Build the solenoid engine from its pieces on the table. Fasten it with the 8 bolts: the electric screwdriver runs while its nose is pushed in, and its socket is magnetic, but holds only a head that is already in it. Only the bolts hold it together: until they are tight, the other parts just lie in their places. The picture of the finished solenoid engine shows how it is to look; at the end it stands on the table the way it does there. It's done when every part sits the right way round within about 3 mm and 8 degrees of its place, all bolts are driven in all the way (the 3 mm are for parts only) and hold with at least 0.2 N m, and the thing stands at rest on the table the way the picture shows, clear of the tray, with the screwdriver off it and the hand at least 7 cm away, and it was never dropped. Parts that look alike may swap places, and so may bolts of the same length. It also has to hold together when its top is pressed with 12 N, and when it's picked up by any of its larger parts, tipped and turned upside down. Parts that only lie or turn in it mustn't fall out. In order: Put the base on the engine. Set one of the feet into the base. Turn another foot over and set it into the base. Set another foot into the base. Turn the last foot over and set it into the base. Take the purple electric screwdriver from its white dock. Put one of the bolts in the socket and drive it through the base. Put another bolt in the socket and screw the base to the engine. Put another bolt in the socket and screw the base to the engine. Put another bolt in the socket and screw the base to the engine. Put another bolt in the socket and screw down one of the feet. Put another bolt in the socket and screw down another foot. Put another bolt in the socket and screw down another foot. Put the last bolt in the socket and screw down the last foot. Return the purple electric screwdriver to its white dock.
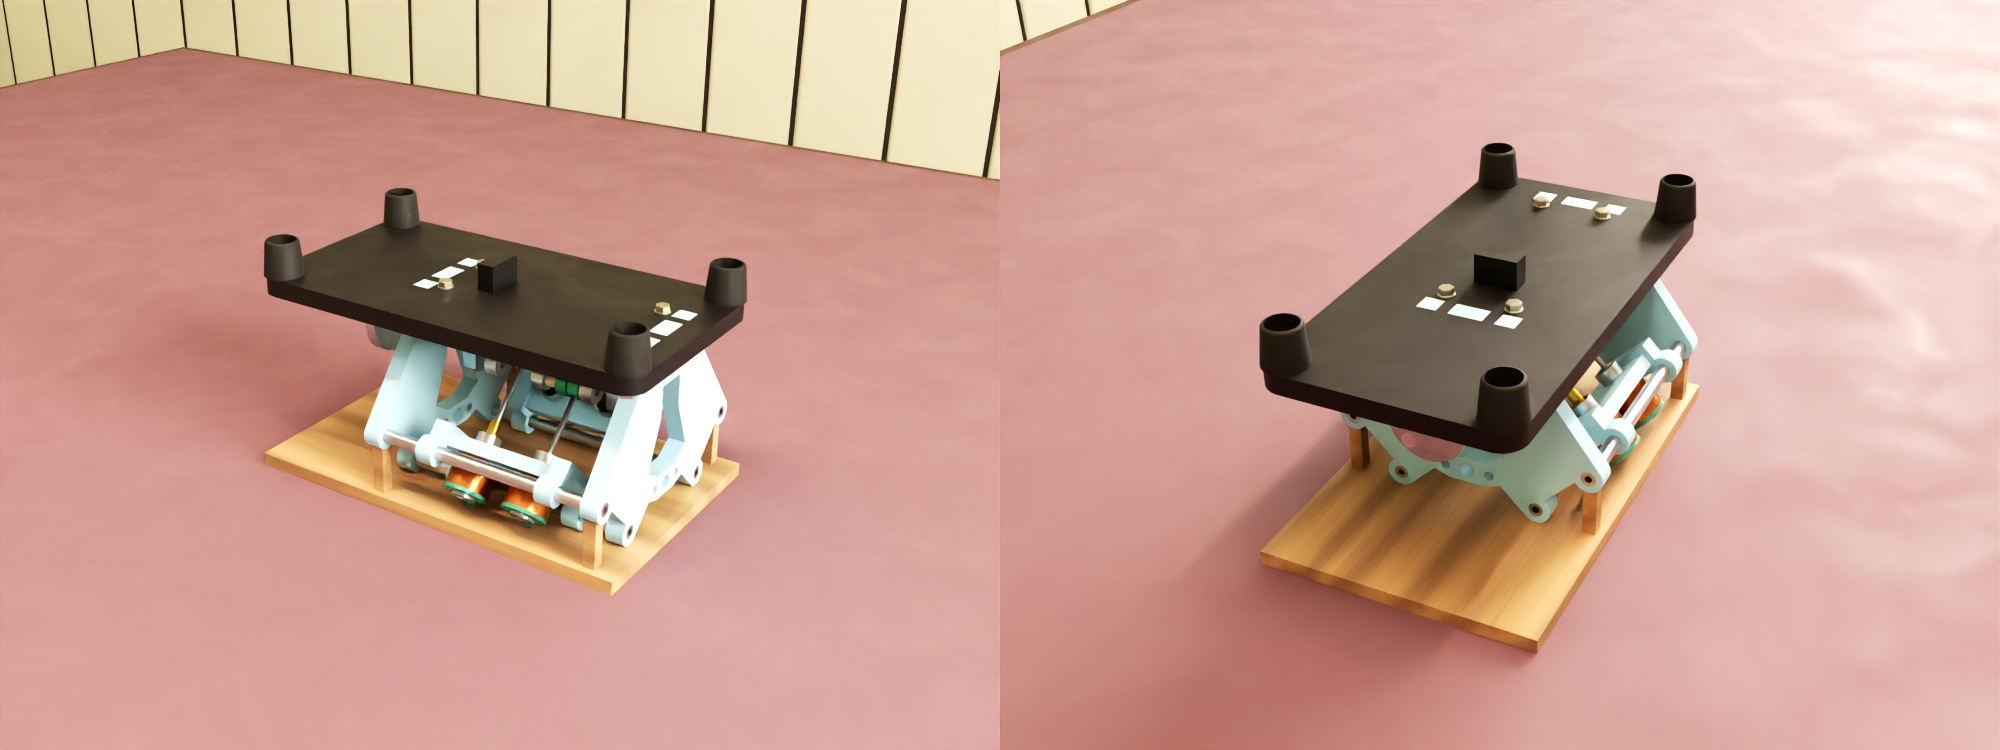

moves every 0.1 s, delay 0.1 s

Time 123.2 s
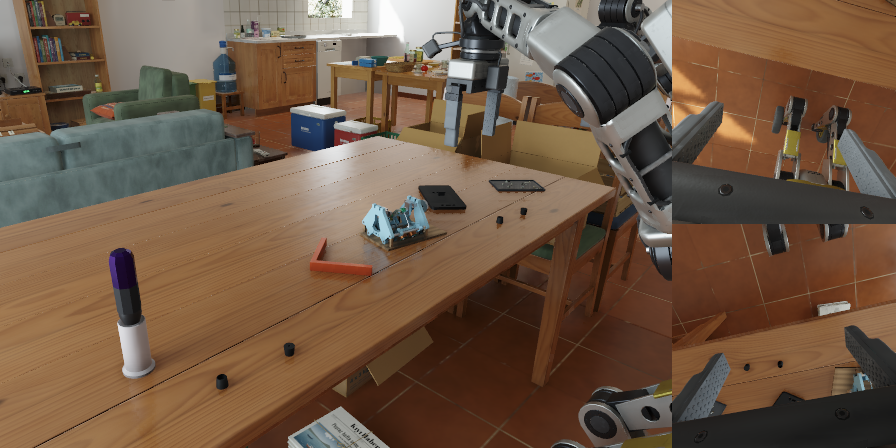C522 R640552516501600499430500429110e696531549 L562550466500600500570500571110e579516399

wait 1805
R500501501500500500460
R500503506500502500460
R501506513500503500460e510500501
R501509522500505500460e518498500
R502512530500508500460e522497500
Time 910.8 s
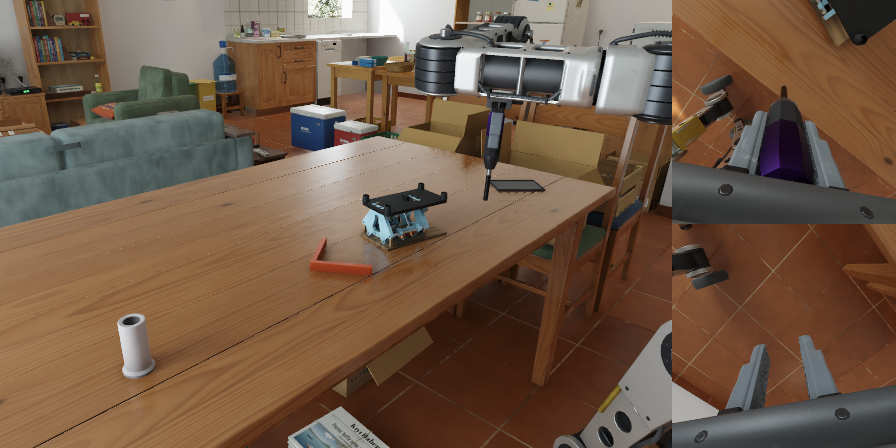C522 R705568539499600499476500597030e767530506 L587564512498600502530499595032e545519455

R476500507500494500500 L482500484500495499500 B500500505
R477500507500494500500 L483500485500494500500 B501499515
R479500506500495500500 L485499485500494500500 B500499524
R481500503500495500500 L488498484500496500500 B499500533
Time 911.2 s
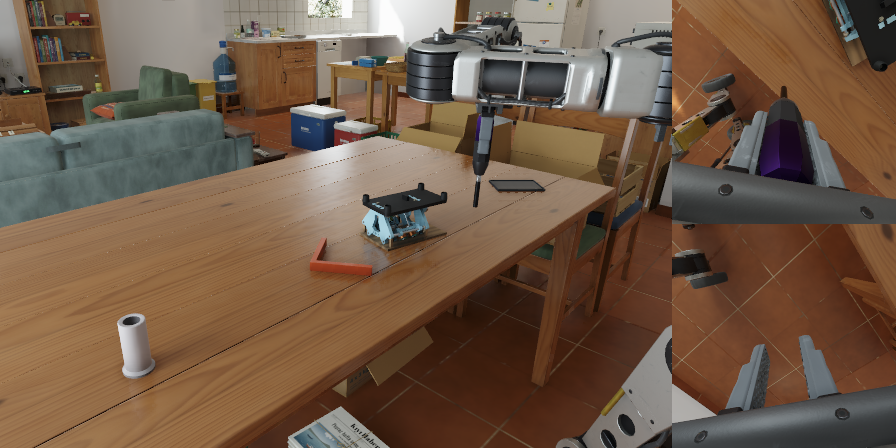C522 R692569542499600499466501594030e758532512 L577565503499600502520499598032e541519444

R481500502500496500500 L488499485499496500500 B499500542
R482500502501496500500 L489499486499496500500 B500500550
R484499501501496500500 L491499487500496500500 B500500557
R485499500500496500500 L492499487500496500500 B500500563
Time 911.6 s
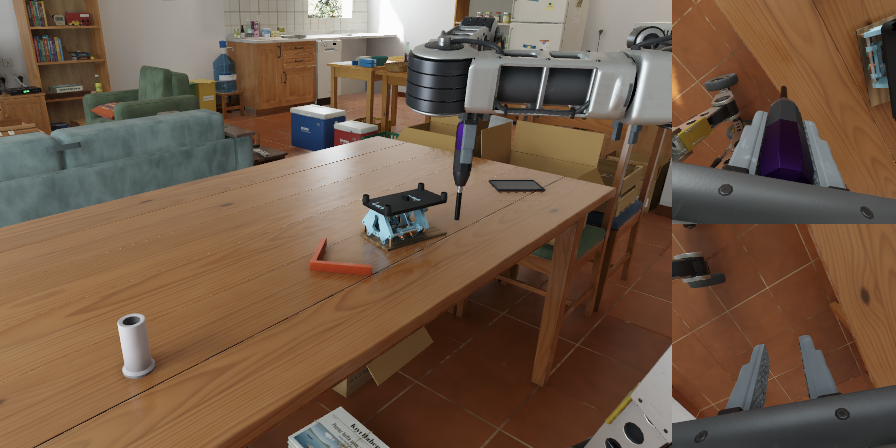C522 R668569544500600499448501585030e739533526 L563564483499600501500499600032e538519420

R487500498500497500500 L493499488500497500500 B500500569
R489500498500498500500 L496499489500498500500 B500500574
R490500498500498500500 L497499491500498500500 B500500577
R492500498500498500500 L498499492500498500500 B500500579
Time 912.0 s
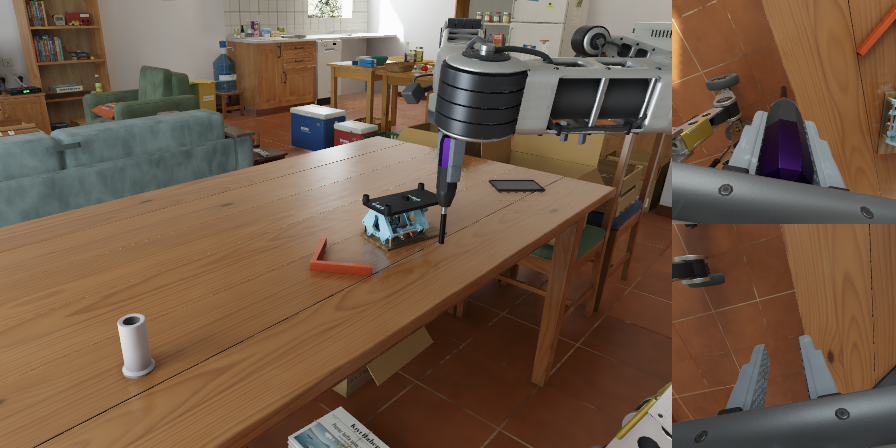C522 R636569540500600498428501569030e710533539 L551564454499600501475499597032e542520387

R494500498500498501500 L499499494500498500500 B500500580
R497500499 L500498496 B500500580
B500500579
L500499501 B500500577
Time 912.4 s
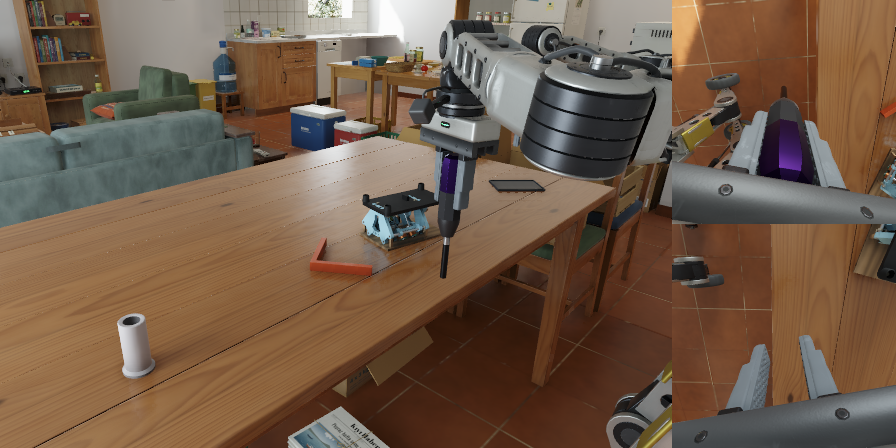C522 R606569527500600498412501548030e678533545 L547564422499600500450499586032e555520355

R502500501 L500499503 B500500574
R504500503501501500500 L500499505499501500500 B500500569
R507500505501502500500 L499499507500502500500 B500500563
R508500507500503500500 L498499509500503501500 B500500557
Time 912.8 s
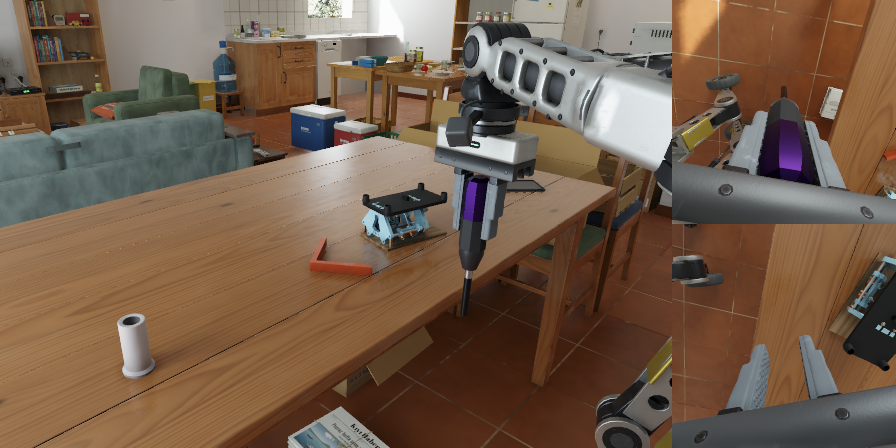C522 R586569512501600499404501528030e651533544 L549564397499600500433499574032e573520333

R508499508499503500500 L498499511500503501500 B500500550
R509500509500503500500 L497498513500503500500 B500500542
R511500510500503500500 L496498514500503500500 B500500533
R511500512500504500500 L496499515500504500500 B500500523
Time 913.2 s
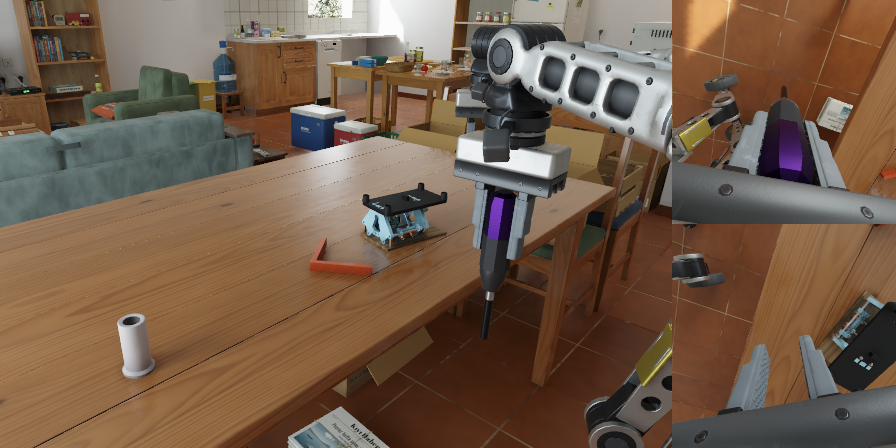C522 R577569504501600499402501518030e636533543 L552564385498600500426499567032e584520322

R512500513500504500500 L496499517500504500500 B500500514
R512500513500504500500 L495499518500504500500 B501500504
R513500514500504500500 L495499518500504500500e488496514 B507500493
R514500515500505500500 L494499519500505500500 B518500480
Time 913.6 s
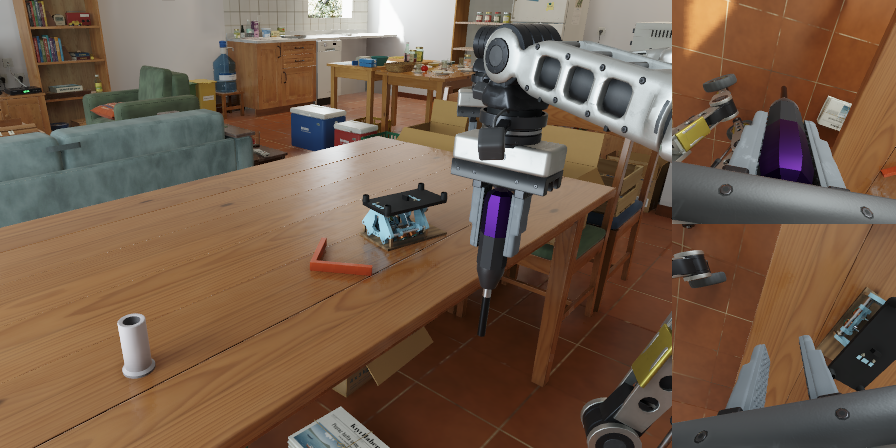C522 R579568506500600499402501521030e636532545 L551564388498600500428499569032e584520324

R515501516499506500500 L493499522500506500500 B531499466
R516502516499506500500 L493501524500506500500 B543499454
R517501515500505499500 L495500523500505500500 B552498445
R516501511500504499500 L497499519500504500500 B558497438
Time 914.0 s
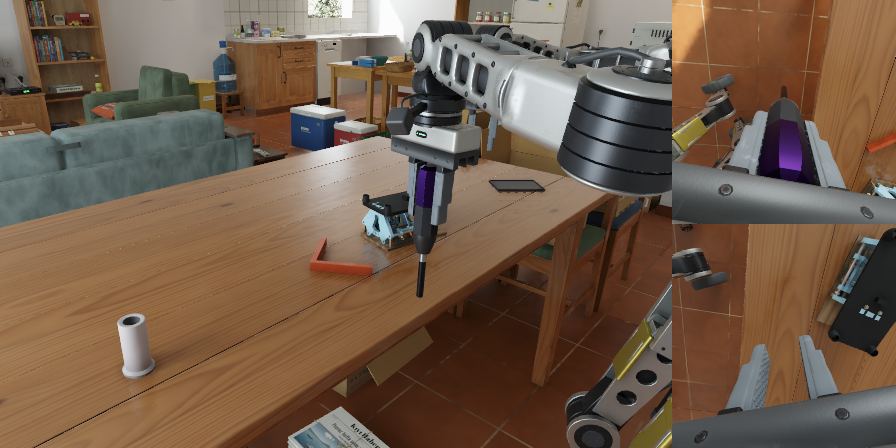C522 R583568526500600499408500540030e646531554 L532564416498600500443499582032e559519344

R513500509500504500500 L499499516500504500500 B561496433
R511500507500503500500 L500498513500503500500 B563496431
R508500503500502500500 L501498508500502501500 B562496432
B559496435
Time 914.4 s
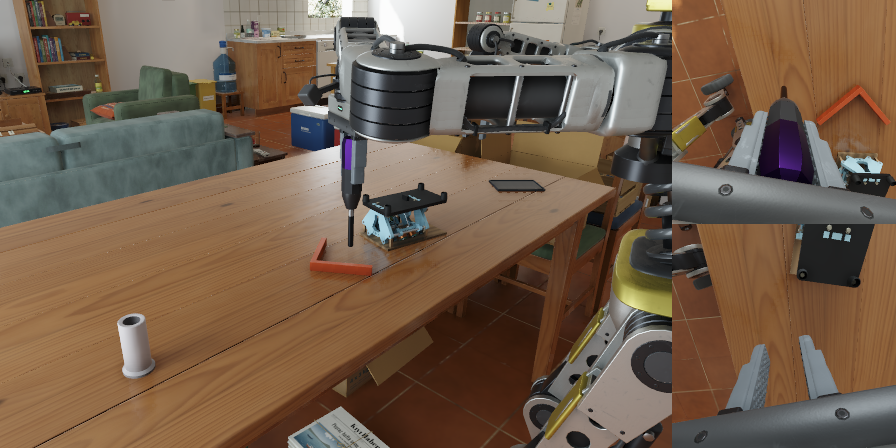C522 R586569553500600499422500562030e655529565 L509564459499600500465499594032e519519383

R498500499 L501499497500499500500 B553497442
R493500499500498500500 L500498492500498500500 B545498451
R489499497500496500500 L498499487500497500500 B535498462
R485499496500496500500 L497498483500496500500 B523499474
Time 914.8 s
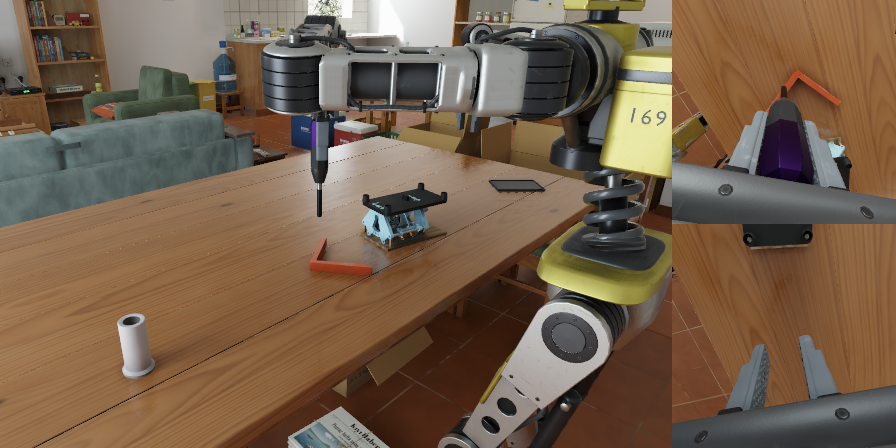C522 R586569572500600499432501573030e658529573 L496564491498600501480499598032e492519417

R481499496500495500500 L496498480500495500500 B511500487
R479499494500494500500 L494498478500495500500
R482499494501495500500 L494499479500495500500
R488500496 L497499486500496500500
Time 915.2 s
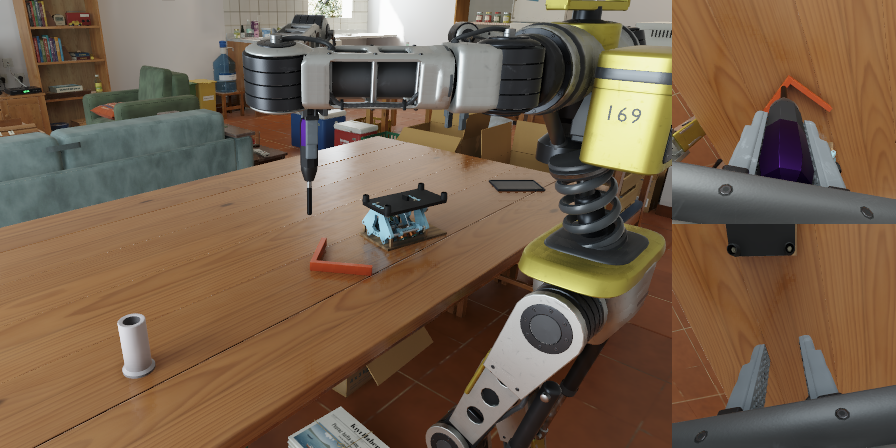C522 R579569574500600498429501570030e650531576 L492564490499600500477499597032e486519420

R494500499500499500500 L499499494
R497500500
hold
hold
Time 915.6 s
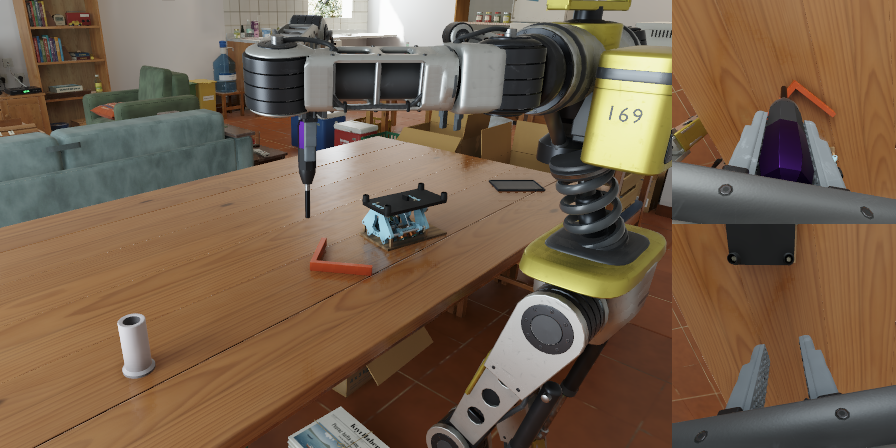C522 R576569573500600499428501569030e646532577 L491564487499600500474499597032e486519416

hold
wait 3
R500503500 L500501500
R500508500e500508500 L500507500e500508500
R500513500e500514500 L500512500
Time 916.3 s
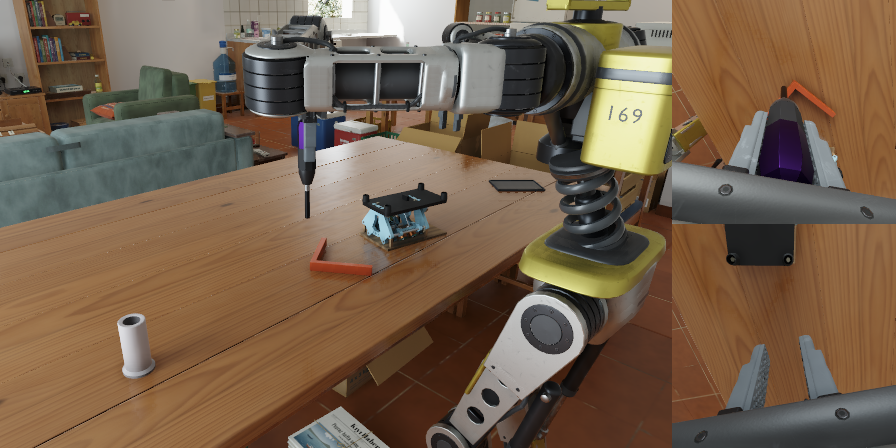C522 R576569573500600499428501569030e646532577 L491565487498600500474499597032e486520416

R500512500 L500511500
L500504500
hold
hold
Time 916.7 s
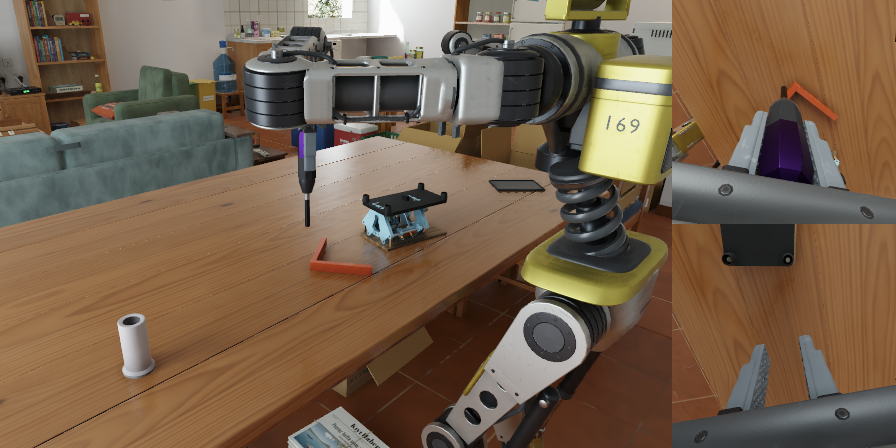C522 R576573573500600499428501569030e646536577 L491569487498600500474499597032e486524416

hold
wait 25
L497498496
L493497491
L486497483
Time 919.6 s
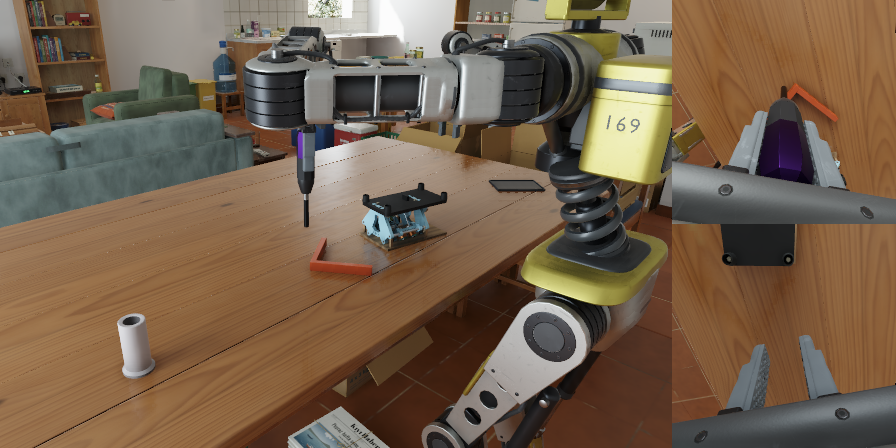C522 R576573573500600499428501569030e647536577 L490569486498600500474499597032e486523415

L479497475
L473498467
L469499463
L468499461
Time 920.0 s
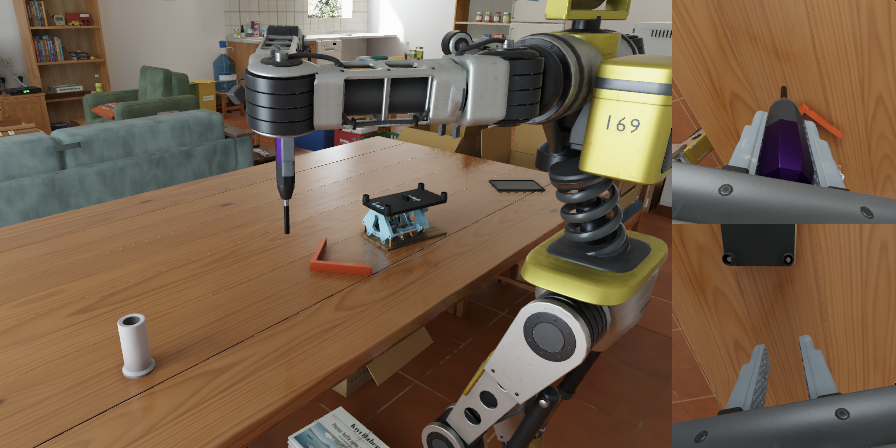C522 R576573573500600499428501569030e647536577 L480568474499600500474499597032e488523405

L468498461
L467498461
L466499461
L467499461
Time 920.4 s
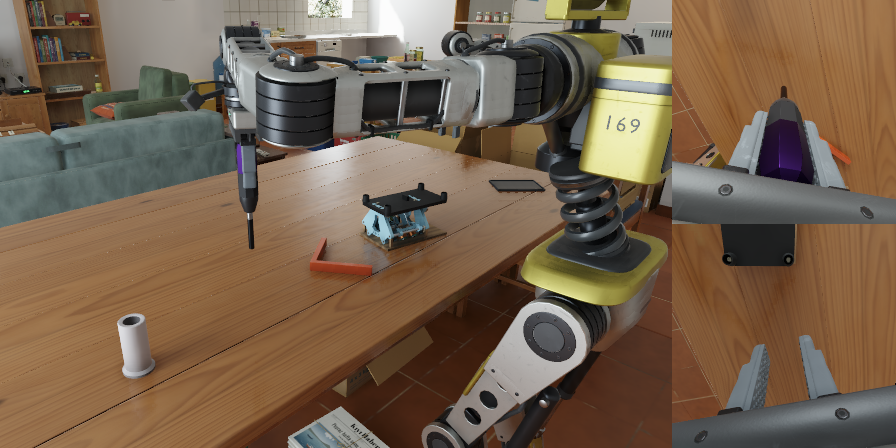C522 R576573573500600499428501569030e647536577 L466568456499600500474500597032e493523392

L468499461
L468500461
L468500462
L467499462
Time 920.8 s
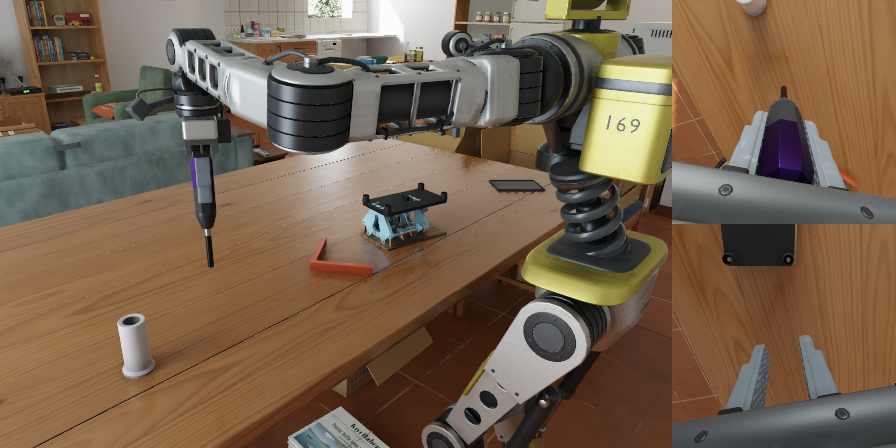C522 R576573573500600499428501569030e647536577 L451569439499600500474500597032e497523385

L467498461
L468499462
L469501465
L475506472
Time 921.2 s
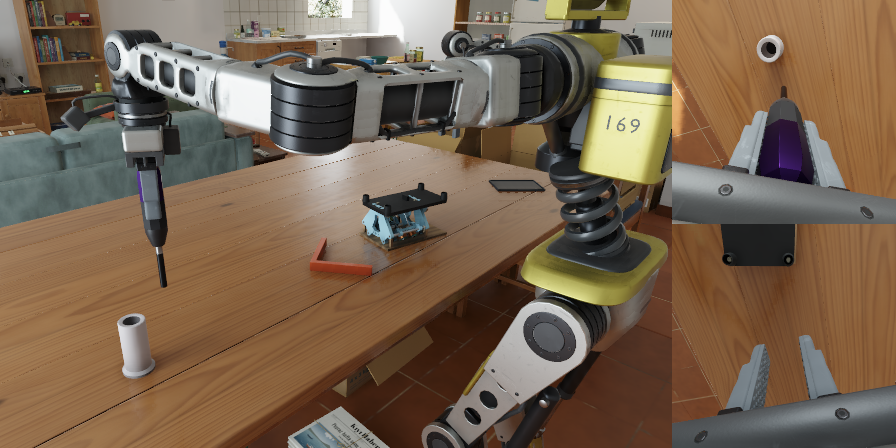C522 R576573573500600499428501569030e647536577 L437569422499600500474500597032e498523384

L482512480
L489520488
L495526496
L499530500e500502500
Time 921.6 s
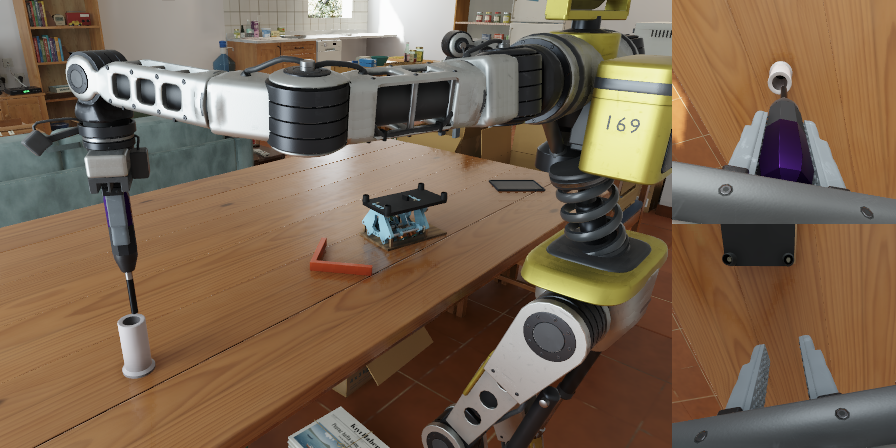C522 R576573573500600499428501569030e647536577 L430576414499600500474500597032e496524386

L500531501
L500528500
L500524501
L500519501
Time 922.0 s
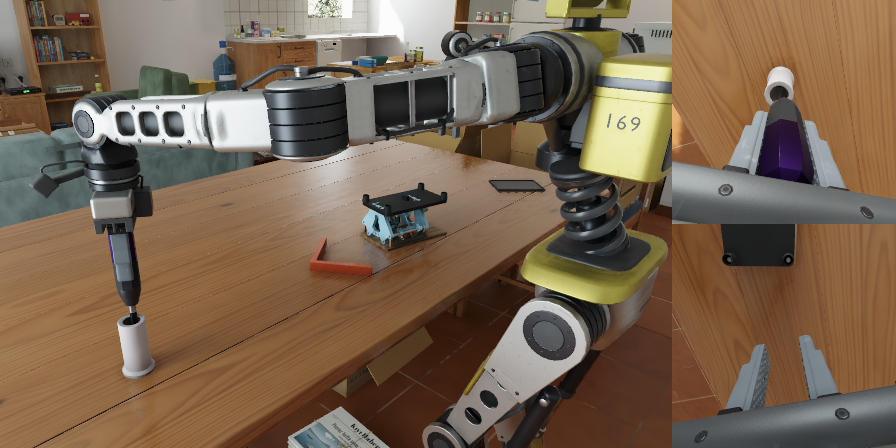C522 R576573573500600499428501569030e647535577 L430589414499600499474500597032e496526387

L501514501
L501514501
L501517501
L500518501
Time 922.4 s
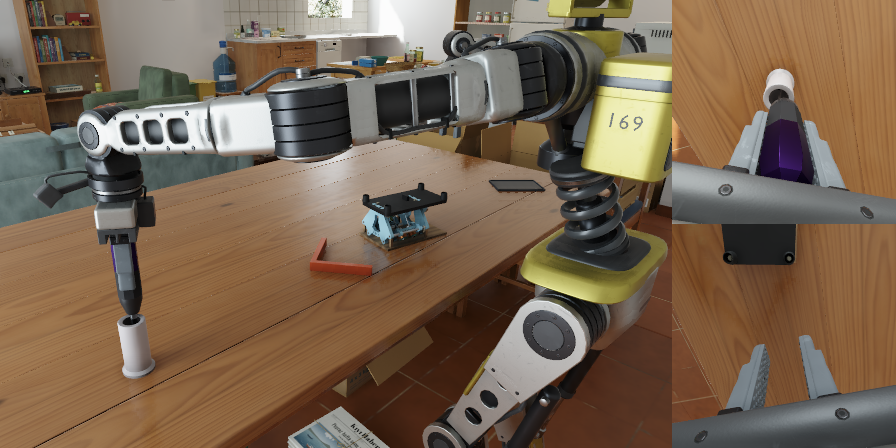C522 R577573573500600499428501569030e647535577 L430591414497600499474500597032e496527387

L500519501
hold
hold
hold
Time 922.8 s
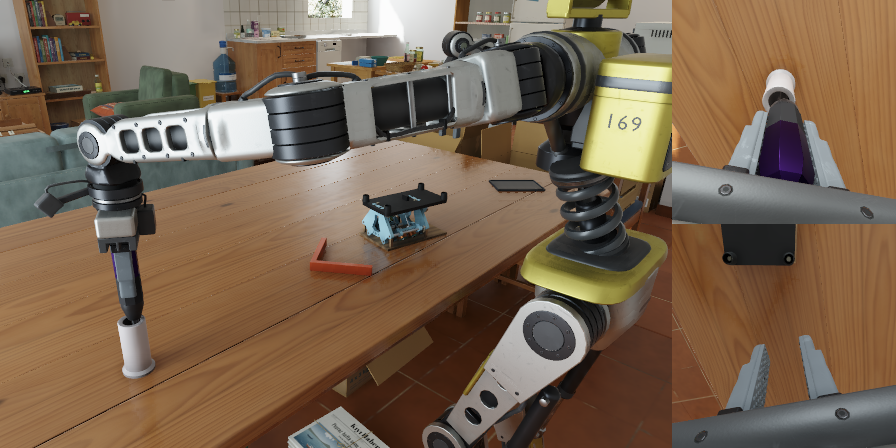C522 R577573573500600499428501569030e647535577 L430594414498600499474500597032e496528388

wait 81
L500508501
L500509501
L500511500
L500513499
L499515499
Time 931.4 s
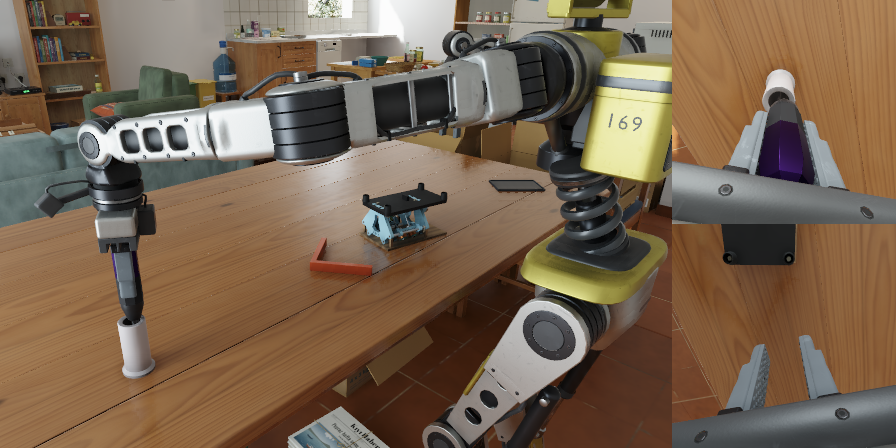C522 R577573573500600499428501569030e647535577 L430594414498600500474500597032e496527387

L499517498
hold
hold
hold
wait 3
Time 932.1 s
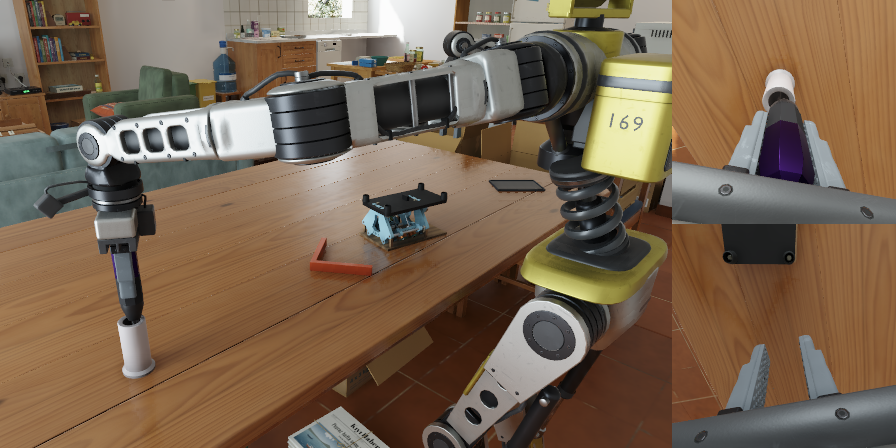C522 R577573573500600499428501569030e647535577 L430594414498600500474499597032e496528388

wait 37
L499519498499500499524
hold
hold
hold
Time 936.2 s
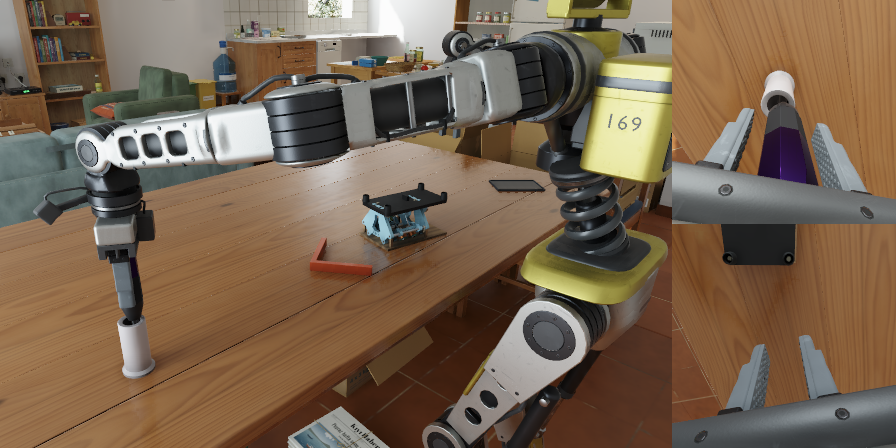C522 R577573573500600499428501569030e647535577 L430596414498600500474499597056e496528388

L500510498
L500508498
L500502499
L499493499
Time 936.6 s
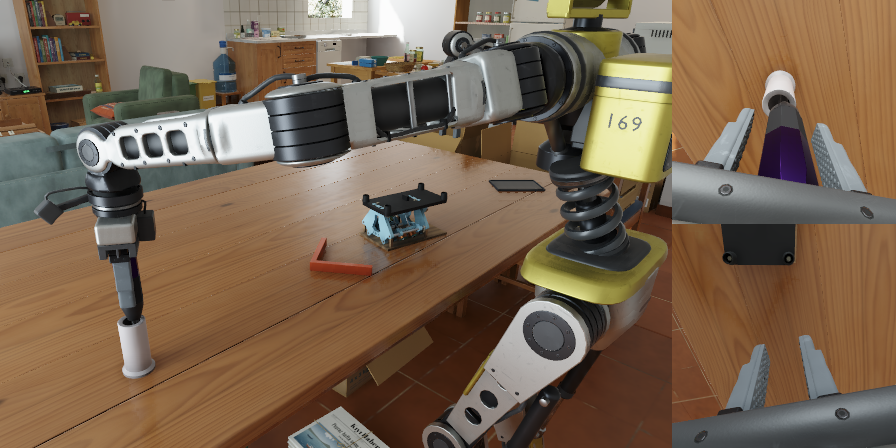C522 R577573573500600499428501569030e647535577 L430596414498600500474499597056e496528388

L499479499499500500500
L500466499
L501463500
L500465500
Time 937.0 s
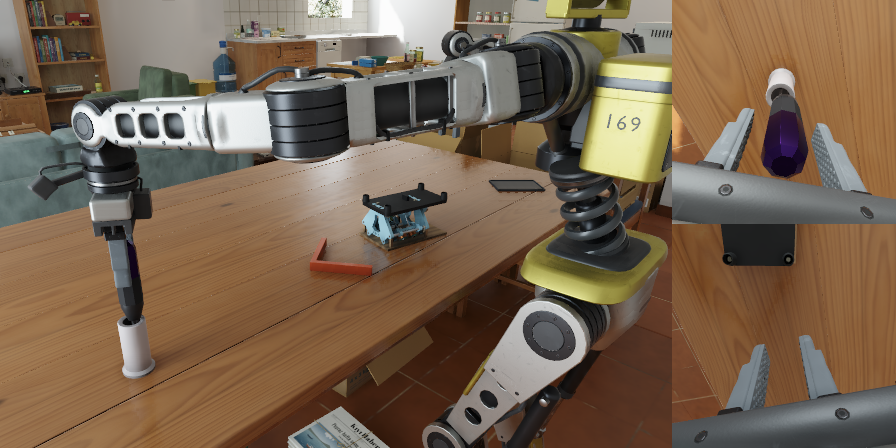C522 R576573573500600499428501569030e647535577 L430586414498600499474500597056e496526387

R500501500 L500472500
L500482500
L500491500
L500497500
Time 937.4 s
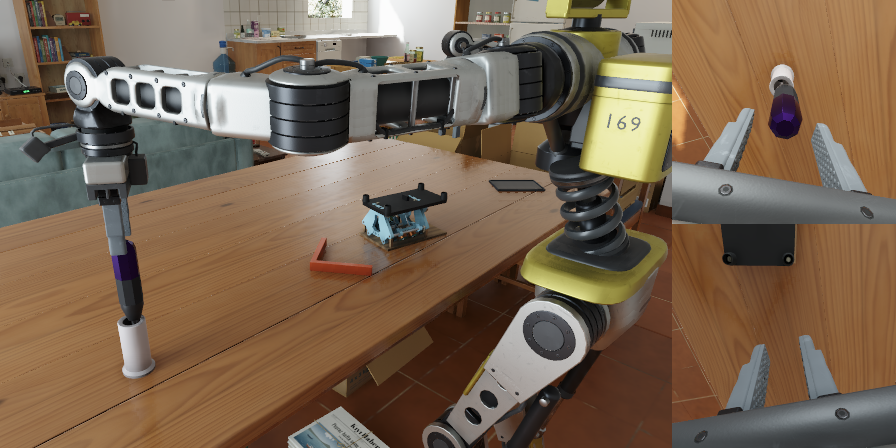C522 R576573573500600499428501569030e647535577 L430575413498600499474500597056e497524386

hold
L500500500
hold
hold
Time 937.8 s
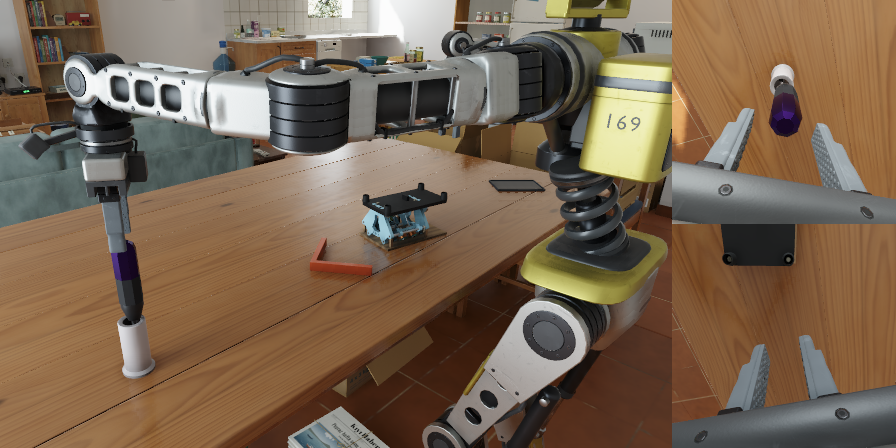C522 R576573573500600499428501569030e647535577 L430575413499600499474500597056e496524386

hold
hold
hold
hold
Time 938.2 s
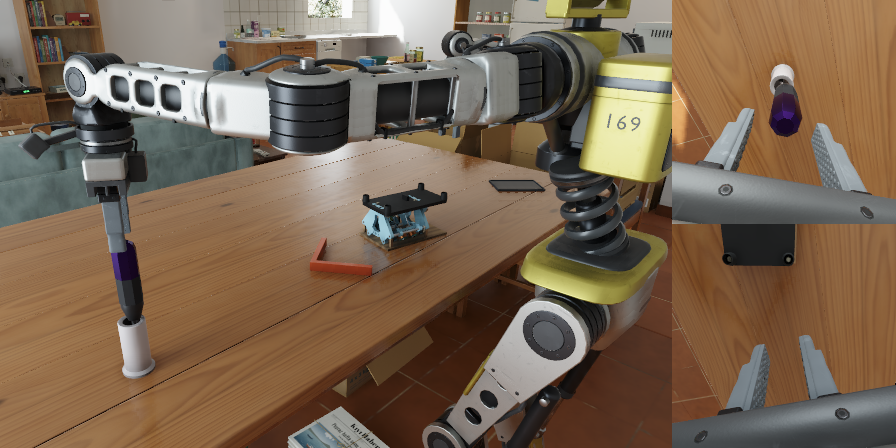C522 R576573573500600499428501569030e647535577 L430575413499600499474500597056e496524386

done
